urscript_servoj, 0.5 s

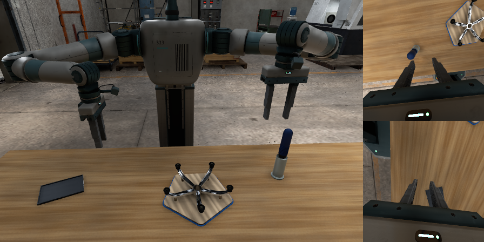R joints 79 57 -83 127 -96 91 -21, 480 -278 148, 0 1 -100, 100 0 0, 40. L joints 87 62 -75 117 -86 102 -125, 518 355 260, 1 1 -100, 0 -100 -1, 56. Torso joints 693. Camera 1173 22 586, -89 1 -46, 2 100 -1
servoj([1.3734, 1.0015, -1.4454, 2.2147, -1.6831, 1.5941, -0.3676]) # right
rq_move(176) # right
servoj([1.5259, 1.0861, -1.3010, 2.0412, -1.4962, 1.7859, -2.1813]) # left
rq_move(143) # left
set_torso([0.693])

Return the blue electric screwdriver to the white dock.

servoj([1.3738, 1.0019, -1.4451, 2.2156, -1.6826, 1.5941, -0.3673]) # right
servoj([1.5253, 1.0734, -1.2989, 2.0545, -1.4894, 1.7865, -2.1539]) # left
